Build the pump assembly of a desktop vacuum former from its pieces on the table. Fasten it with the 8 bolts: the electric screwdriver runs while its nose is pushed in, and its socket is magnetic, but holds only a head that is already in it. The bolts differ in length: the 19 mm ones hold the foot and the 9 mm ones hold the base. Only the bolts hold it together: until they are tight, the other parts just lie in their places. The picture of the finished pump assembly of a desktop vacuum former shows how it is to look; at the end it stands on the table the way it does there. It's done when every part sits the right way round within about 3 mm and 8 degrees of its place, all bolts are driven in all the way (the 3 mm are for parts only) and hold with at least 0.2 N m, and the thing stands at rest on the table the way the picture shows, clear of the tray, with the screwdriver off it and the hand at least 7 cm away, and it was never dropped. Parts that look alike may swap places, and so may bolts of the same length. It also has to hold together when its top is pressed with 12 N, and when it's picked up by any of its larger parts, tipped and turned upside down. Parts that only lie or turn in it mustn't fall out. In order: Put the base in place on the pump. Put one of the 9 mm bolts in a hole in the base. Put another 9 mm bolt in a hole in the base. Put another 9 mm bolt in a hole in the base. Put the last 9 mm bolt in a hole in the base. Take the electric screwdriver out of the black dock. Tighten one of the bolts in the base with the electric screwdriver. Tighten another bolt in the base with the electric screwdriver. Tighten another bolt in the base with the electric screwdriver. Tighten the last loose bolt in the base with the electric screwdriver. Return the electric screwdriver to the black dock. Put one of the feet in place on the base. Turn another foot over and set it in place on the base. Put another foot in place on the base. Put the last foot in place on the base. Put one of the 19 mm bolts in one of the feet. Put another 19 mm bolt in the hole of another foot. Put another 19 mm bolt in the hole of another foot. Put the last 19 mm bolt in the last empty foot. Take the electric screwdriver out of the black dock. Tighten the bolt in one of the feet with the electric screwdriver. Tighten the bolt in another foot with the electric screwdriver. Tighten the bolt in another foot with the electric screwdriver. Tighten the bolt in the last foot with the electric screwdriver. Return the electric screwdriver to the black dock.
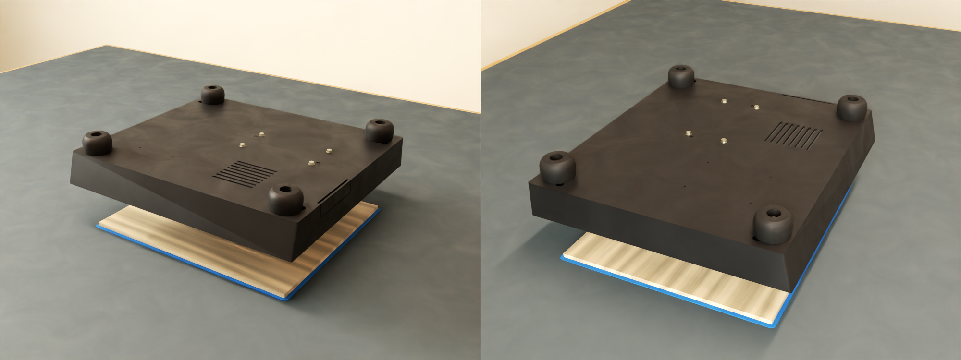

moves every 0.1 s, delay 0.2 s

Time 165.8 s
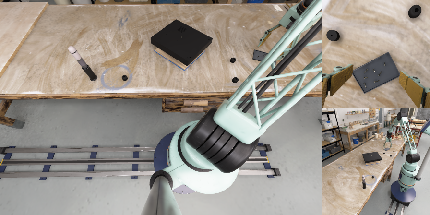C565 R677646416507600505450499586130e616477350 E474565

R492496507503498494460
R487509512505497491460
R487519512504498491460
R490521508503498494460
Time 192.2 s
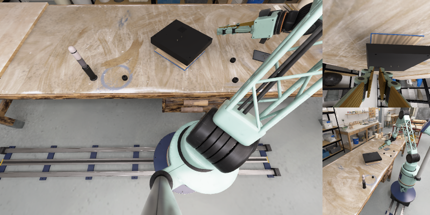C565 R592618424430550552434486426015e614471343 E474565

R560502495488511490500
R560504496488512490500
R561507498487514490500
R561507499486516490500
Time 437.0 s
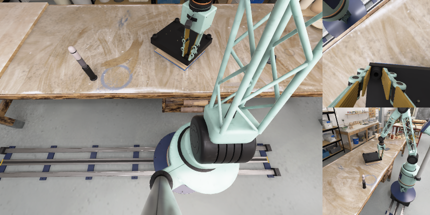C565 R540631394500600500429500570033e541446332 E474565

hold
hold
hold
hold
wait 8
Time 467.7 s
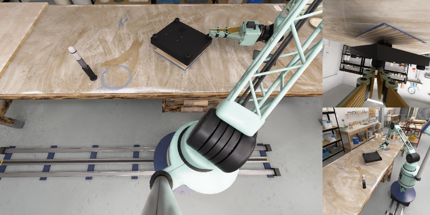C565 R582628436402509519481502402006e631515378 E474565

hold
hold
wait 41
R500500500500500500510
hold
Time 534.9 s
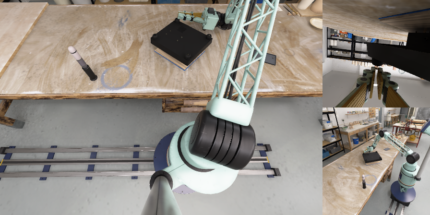C565 R535628479401488499501499400006e595544412 E474565

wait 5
R499499501
R498499501500499499500
hold
hold
R500499500
hold
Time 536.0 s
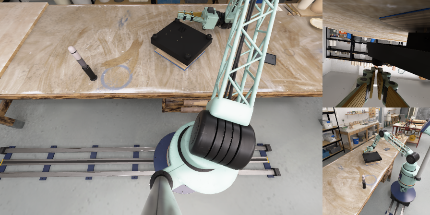C565 R535628480401489498502499400006e594544412 E474565

hold
hold
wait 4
R501500499500502500500
hold
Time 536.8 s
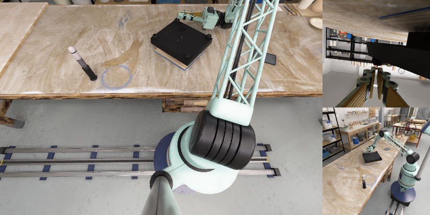C565 R535627480401489499502499400006e594544412 E474565

hold
R500500500499500499500
hold
hold
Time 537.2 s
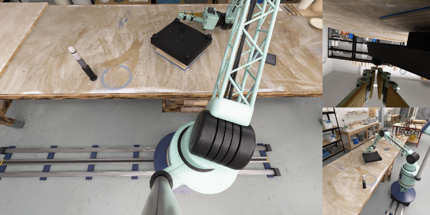C565 R535627479401489501500499400006e595543412 E474565

hold
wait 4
R500501500
R500501501500499501500
hold
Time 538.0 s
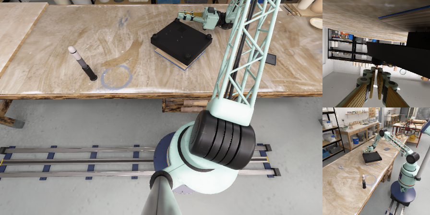C565 R535627479401490501500498400006e595542412 E474565

hold
hold
hold
hold
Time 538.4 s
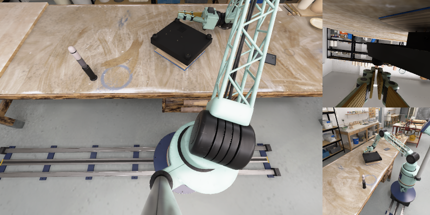C565 R535627480401489500501498400006e594543412 E474565

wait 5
R500501500
R501502500
R501503500
hold
hold
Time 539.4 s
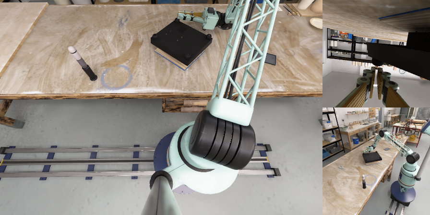C565 R535628480401489500501498400006e595544412 E474565

hold
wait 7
R500501500
R500499500500499500500
hold
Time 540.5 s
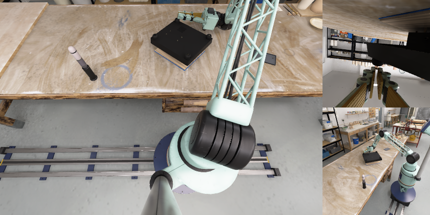C565 R535628480401488500501498400006e595544412 E474565

hold
hold
hold
hold
hold
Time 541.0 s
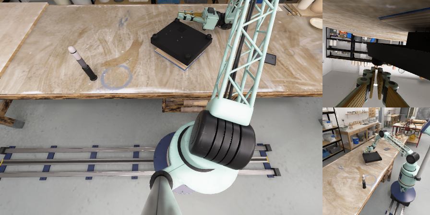C565 R535628480401488499501498400006e594544412 E474565

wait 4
R500500499500500499500
R499500499
R499499499500499498500
hold
hold
hold
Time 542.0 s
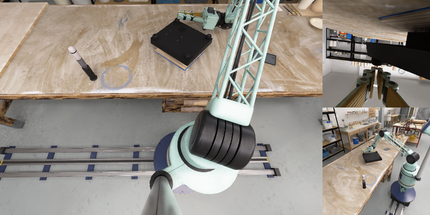C565 R535628479401490499502498400006e594543412 E474565

hold
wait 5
R500501500
R500502500
R500503500
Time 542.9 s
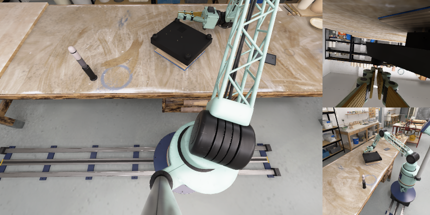C565 R535627479401490498502498400006e594543412 E474565

hold
hold
hold
hold
hold
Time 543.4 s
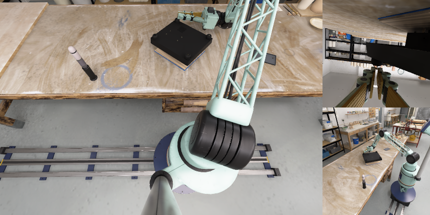C565 R535628479401490498502498400006e594544412 E474565

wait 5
R500502500500501500500
R500501501500501502500
R500500501500501503500
hold
hold
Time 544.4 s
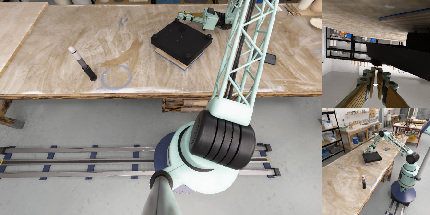C565 R535628479401487499501498400006e594544412 E474565

hold
hold
hold
hold
hold
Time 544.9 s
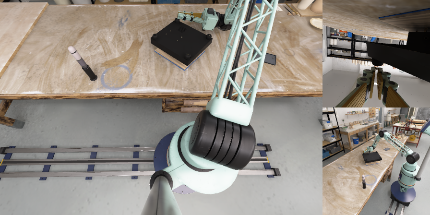C565 R535628479401487499501498400006e594545413 E474565

hold
hold
hold
R500501500
hold
R500501500
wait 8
R500500500500499499500
R500499501500499498500
R500498501
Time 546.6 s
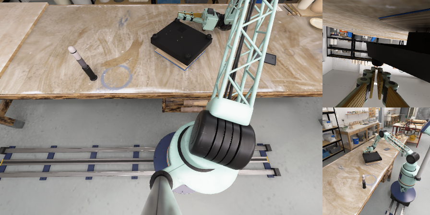C565 R535628480401487499501498400006e594545413 E474565

R501499501500500499500
R500500500
R500500500
hold
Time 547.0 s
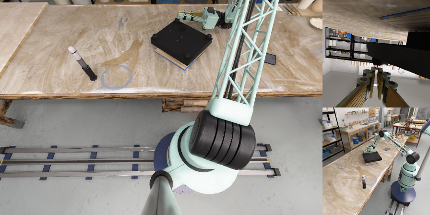C565 R535627480401489498502498400006e594544413 E474565

hold
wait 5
R500502500
R500503500
hold
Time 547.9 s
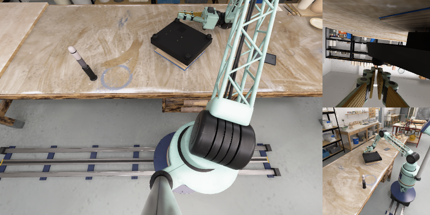C565 R535627480401489498502498400006e594544412 E474565

hold
hold
hold
hold
hold
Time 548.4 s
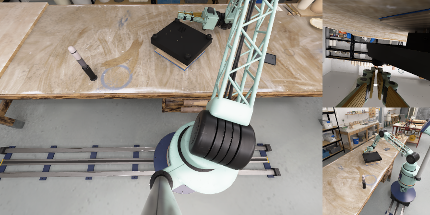C565 R535628480401488498502498400006e594545413 E474565

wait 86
R501501499500501500500
R502501499500501501500
R502501499500501501500
hold
hold
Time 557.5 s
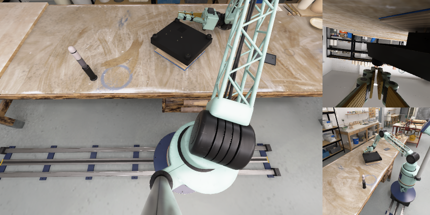C565 R536628480401487499501498400006e595545413 E474565

hold
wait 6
R500500500500500498500
R500499500500500497500
hold
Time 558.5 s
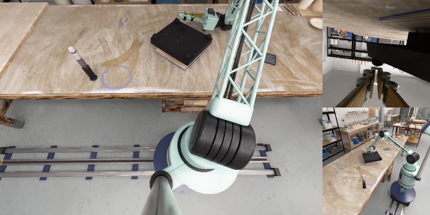C565 R536628480401487500500498400006e595545413 E474565

hold
hold
hold
hold
